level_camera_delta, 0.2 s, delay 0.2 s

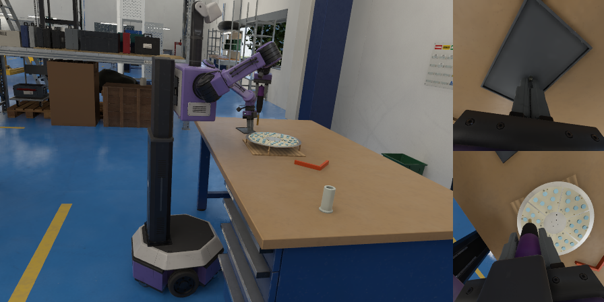R 209 240 1880, 1 99 17, 100 0 -7, 35. L 199 505 2167, 12 98 -13, 72 0 69, 6. Base. Camera 523, 2 29 96, 100 -8 0

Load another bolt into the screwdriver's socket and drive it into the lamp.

R500499500500500500465 L500501500500500500494 B500500500
